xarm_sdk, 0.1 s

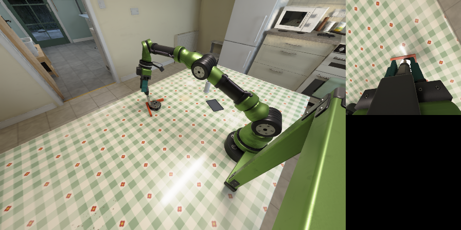R 587 168 159, 2 32 -95, 92 -38 -11, 37. Camera 38 445 547, 50 -47 -73, -69 -73 0
arm.set_servo_cartesian([587.2, 168.4, 159.4, -173.5, -17.6, 65.4])
arm.set_gripper_position(330)

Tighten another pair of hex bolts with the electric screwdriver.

arm.set_servo_cartesian([578.7, 168.8, 154.3, -176.9, -19.2, 67.0])
arm.set_gripper_position(237)
